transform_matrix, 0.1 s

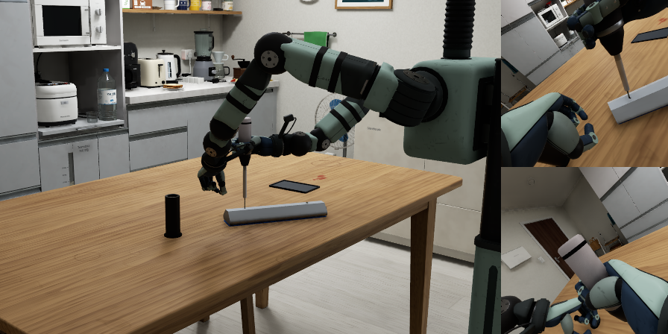R 586 166 985, -8 100 -2, 100 8 0, 0, tips 13 43 99, 17 45 104, 4 34 99, -9 39 99. L 588 232 864, -8 -30 -95, -96 27 0, 3, tips 15 -28 90, 16 -51 91, 5 -37 62, -8 -34 55. Base. Camera -524 1474 1326, 61 -76 -23, -78 -63 1
right matrix: 0.001 0.997 -0.083 0.586 0.024 0.083 0.996 0.166 1.000 -0.003 -0.024 0.985; gripper: 0.000; thumb: 0.013 0.043 0.099; index: 0.017 0.045 0.104; middle: 0.004 0.034 0.099; ring: -0.009 0.039 0.099
left matrix: -0.259 -0.962 -0.085 0.588 -0.915 0.273 -0.299 0.232 0.310 0.000 -0.951 0.864; gripper: 0.003; thumb: 0.015 -0.028 0.090; index: 0.016 -0.051 0.091; middle: 0.005 -0.037 0.062; ring: -0.008 -0.034 0.055
base: 0.000 0.000 0.000

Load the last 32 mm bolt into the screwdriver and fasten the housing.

right matrix: 0.002 0.997 -0.083 0.586 0.024 0.083 0.996 0.165 1.000 -0.004 -0.023 0.985; thumb: 0.019 0.067 0.083; index: 0.016 0.021 0.090; middle: 0.004 0.035 0.100; ring: -0.009 0.038 0.099
left matrix: -0.259 -0.962 -0.085 0.588 -0.915 0.272 -0.298 0.232 0.310 0.000 -0.951 0.864; middle: 0.005 -0.037 0.061; ring: -0.008 -0.034 0.054
